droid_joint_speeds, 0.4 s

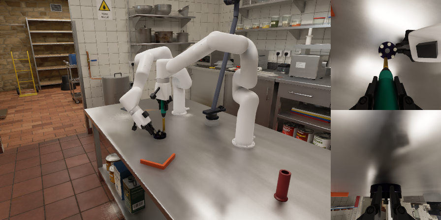R joints 2 32 17 115 38 57 43, 455 -66 35, -42 54 -73, -79 -61 0, 16. L joints 25 4 23 118 -1 58 69, 386 -24 195, 0 -1 -100, 35 -94 1, 33. Camera 1022 1076 584, -48 -82 -31, -86 51 -2

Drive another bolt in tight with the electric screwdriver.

[0.00, 0.00, 0.00, 0.00, 0.00, 0.00, 0.00, 1.00, 0.00, 0.00, 0.00, 0.01, 0.00, -0.01, 0.00, 1.00]
